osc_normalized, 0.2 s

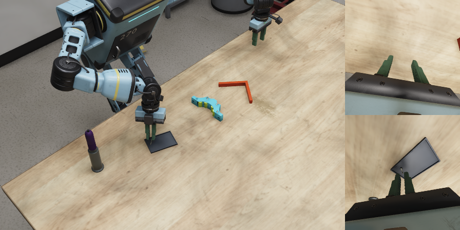R 526 -295 38, 17 -23 -96, 79 61 0, 11. L 473 435 102, 0 0 -100, 4 -100 0, 50. Base. Camera 1423 -960 1251, -54 47 -70, 68 73 -4

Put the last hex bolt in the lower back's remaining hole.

[-0.013, 0.010, -0.021, 0.000, 0.001, 0.014, 0.80, 0.000, 0.000, 0.000, 0.000, 0.000, 0.000, 0.09, 0.000, 0.000, 0.000]
